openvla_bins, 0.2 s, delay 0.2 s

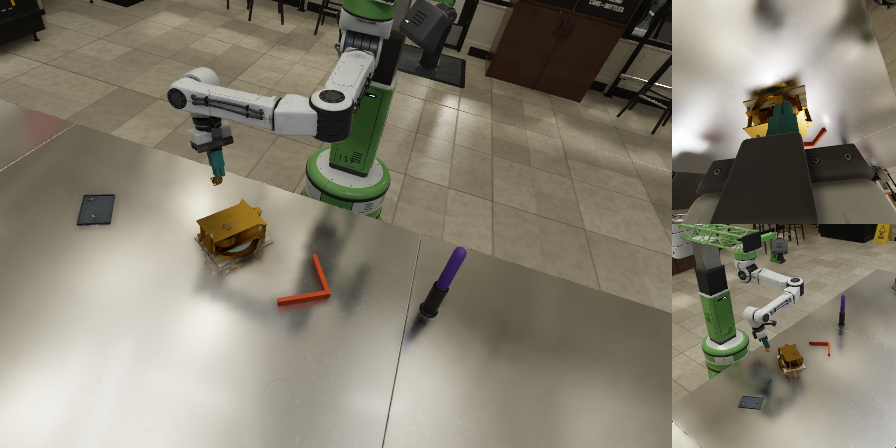R -312 -140 1114, 4 84 55, 79 -37 50, 1. Base. Camera 846, 17 -72 -68

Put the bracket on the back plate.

158 144 121 103 133 113 1 128 128 128
